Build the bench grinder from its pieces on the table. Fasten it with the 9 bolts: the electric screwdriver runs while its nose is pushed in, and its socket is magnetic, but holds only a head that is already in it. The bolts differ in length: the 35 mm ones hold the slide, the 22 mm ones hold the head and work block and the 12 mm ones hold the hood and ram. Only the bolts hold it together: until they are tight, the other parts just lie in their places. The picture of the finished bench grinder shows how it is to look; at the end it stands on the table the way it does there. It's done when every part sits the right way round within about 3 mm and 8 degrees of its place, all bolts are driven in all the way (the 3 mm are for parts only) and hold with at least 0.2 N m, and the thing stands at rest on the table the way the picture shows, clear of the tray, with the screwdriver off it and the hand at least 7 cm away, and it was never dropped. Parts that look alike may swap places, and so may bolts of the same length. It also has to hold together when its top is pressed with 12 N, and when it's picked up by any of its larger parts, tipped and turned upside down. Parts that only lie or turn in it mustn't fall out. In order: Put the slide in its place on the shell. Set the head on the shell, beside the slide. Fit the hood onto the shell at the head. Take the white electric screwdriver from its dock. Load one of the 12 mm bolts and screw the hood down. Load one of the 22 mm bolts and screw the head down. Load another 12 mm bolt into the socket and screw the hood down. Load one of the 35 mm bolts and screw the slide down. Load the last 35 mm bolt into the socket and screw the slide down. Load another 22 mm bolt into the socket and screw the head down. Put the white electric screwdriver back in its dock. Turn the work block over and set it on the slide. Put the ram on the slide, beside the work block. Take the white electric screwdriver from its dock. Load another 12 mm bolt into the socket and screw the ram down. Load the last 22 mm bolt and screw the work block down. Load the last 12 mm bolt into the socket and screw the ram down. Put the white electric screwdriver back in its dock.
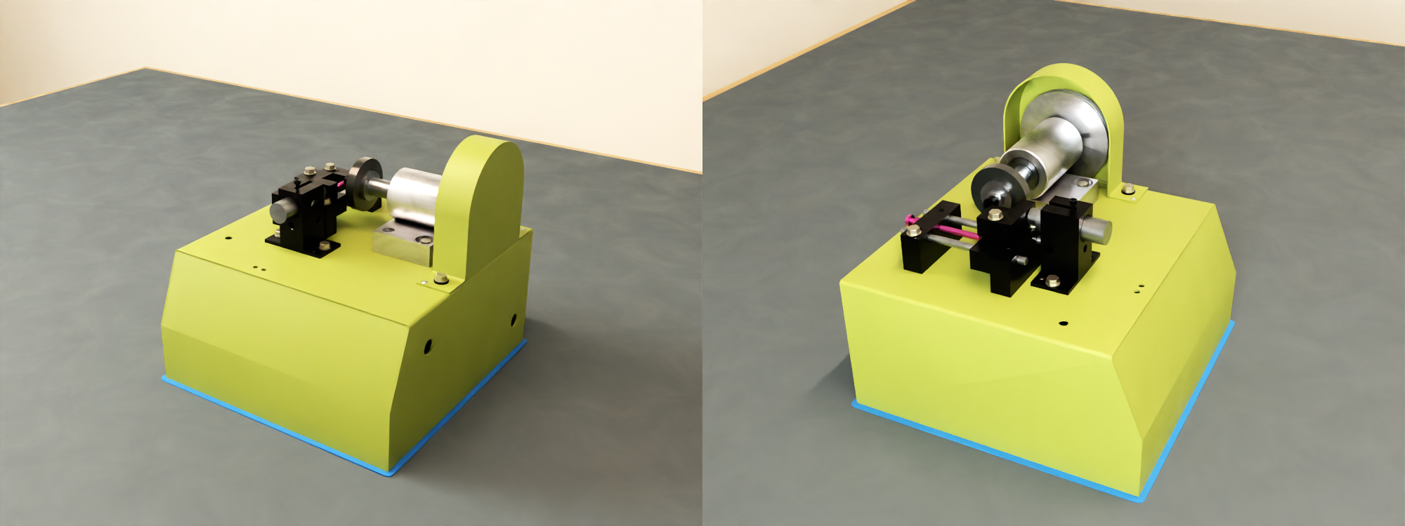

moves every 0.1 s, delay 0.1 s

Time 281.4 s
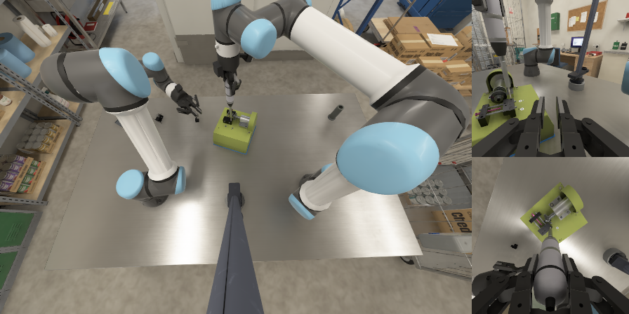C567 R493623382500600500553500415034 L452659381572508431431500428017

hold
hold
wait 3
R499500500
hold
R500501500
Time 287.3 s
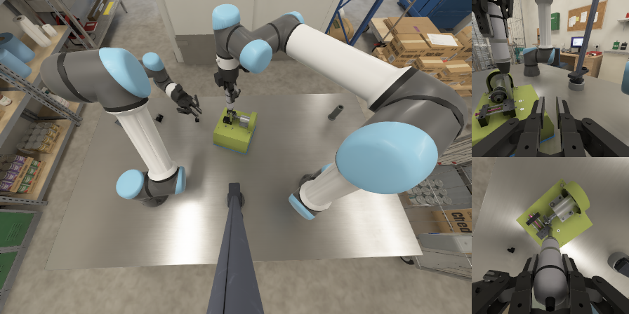C567 R493634382500600500553500415034 L452659381572508431431500428017

R500505500
hold
hold
hold
hold
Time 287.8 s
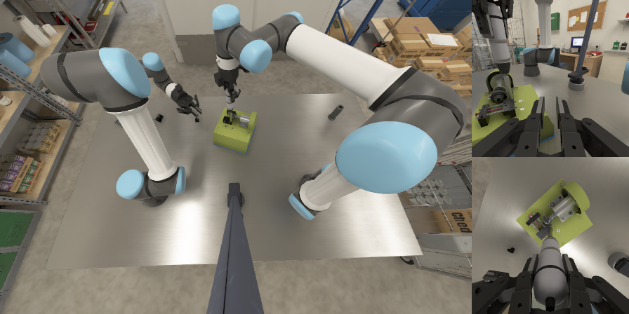C567 R493634382500600500553500415034 L452659381572508431431500428017

hold
R500505499
hold
hold
hold
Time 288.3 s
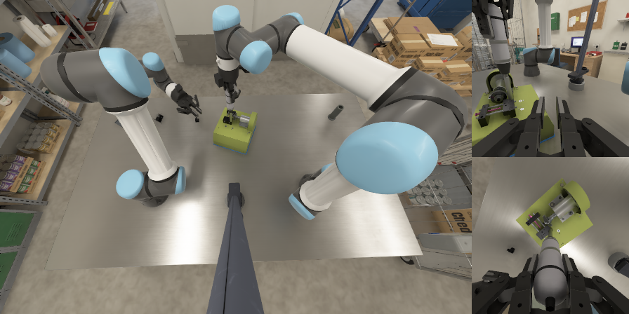C567 R493634382500600500553500415034 L452659381572508431431500428017

R500505500
hold
hold
hold
hold
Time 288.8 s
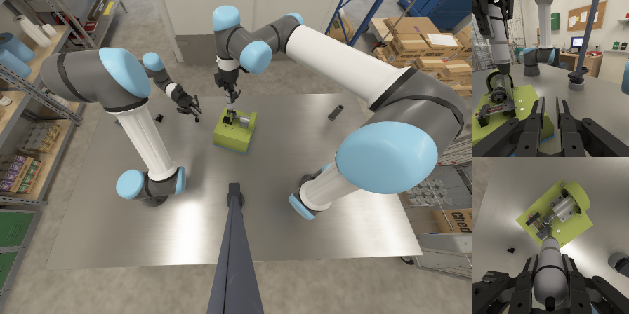C567 R493635382500600500553500415034 L452659381572508431431500428017

hold
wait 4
R500505500
hold
hold
hold
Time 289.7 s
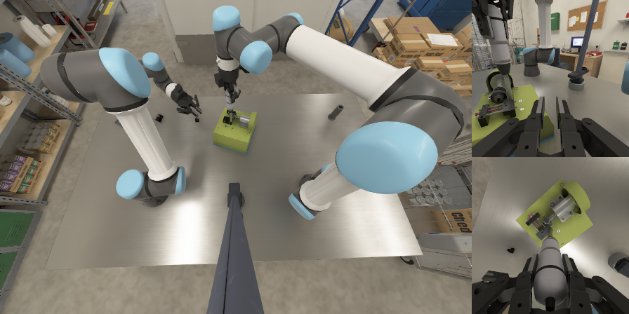C567 R493635382500600500553500415034 L452659381572508431431500428017

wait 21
R500503500
R500500500
R500496499
R500492499
R500490499
R500491500
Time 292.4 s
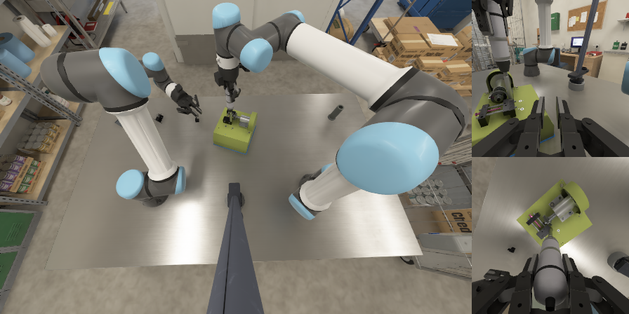C567 R493632382500600500553500415034 L452659381572508431431500428017

hold
hold
hold
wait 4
R500497500 L498500500501501500496
R500491500 L489502502504504498500
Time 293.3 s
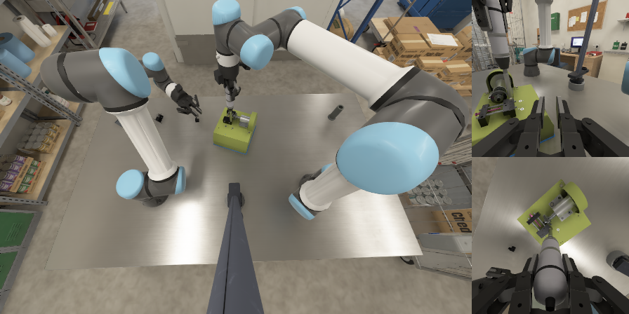C567 R493631382500600500553500415034 L452659381572508431431500428012

R500484500 L478505505507509495500
R501478500 L465509507511514492500
R501474500 L456511508514518490500
R500474500 L450512510516520489500
R500477500 L449512511517521489500
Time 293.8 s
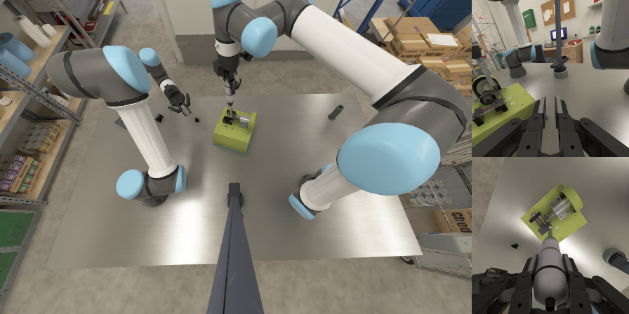C567 R493621382500600500553500415034 L434663385556514419418522447013

R500482500 L449513511517522489500
R500486500 L447513511518523489500
R500493500 L448513511518522489500
L448513511517522489500
L448513511517522489500
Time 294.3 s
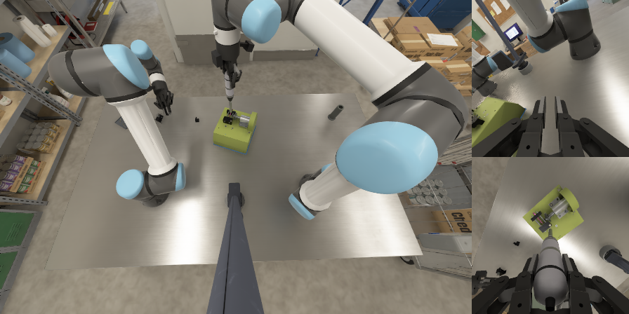C567 R493614382500600500553500415034 L406670391528534410414551493013

L447513512518522489500
L448513512518522489500
L448513512518523489500
L448513512519523490500
L448512512519522490500
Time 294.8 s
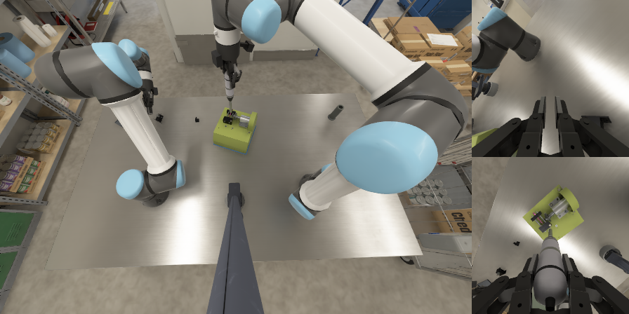C567 R493614382500600500553500415034 L375678398502561421437562547013

L448512512519522489500
L449512513518522489500
L448513513519522490500
L448513513519522490500
L449512514519522489500
